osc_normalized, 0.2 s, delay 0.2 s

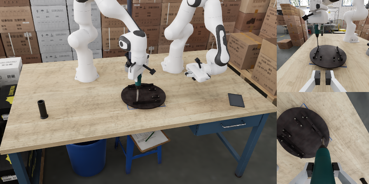R 492 -73 218, 1 2 -100, 74 -67 0, 36. L 430 289 169, 3 -99 -10, -100 -3 0, 10. Camera 1710 -426 961, -80 23 -56, 26 97 4

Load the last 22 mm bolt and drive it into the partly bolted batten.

[0.003, 0.002, -0.006, 0.000, 0.000, 0.000, 0.33, 0.000, 0.000, 0.000, 0.000, 0.000, 0.000, 0.75]
